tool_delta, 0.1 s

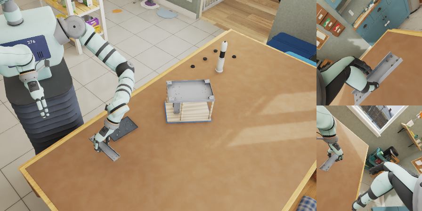R -438 794 756, 0 100 0, 43 0 -90, 81, tips 13 -10 103, 18 89 104, 3 89 105. L -232 1012 728, 0 100 1, 69 0 73, 24, tips 13 -20 104, 18 -56 105, 4 -57 105. Base. Camera 1892, 1 72 69, 100 -1 0

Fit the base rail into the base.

R500500500 L469513475500499489485t501484496i499511497m499506498 B500500500
